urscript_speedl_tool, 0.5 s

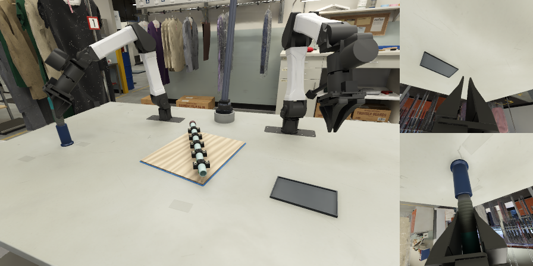R -564 254 800, -59 70 -41, 57 0 -82, 31. L 366 253 564, -2 91 -42, 100 0 -5, 12. Camera 381, -2 41 91, 100 4 0

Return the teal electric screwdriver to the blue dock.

speedl(in_tool([0.006, 0.001, 0.004, -0.01, -0.01, 0.00]), a=5) # right
rq_move(43) # right
speedl(in_tool([0.000, 0.000, 0.000, 0.00, 0.00, 0.00]), a=5) # left
rq_move(212) # left
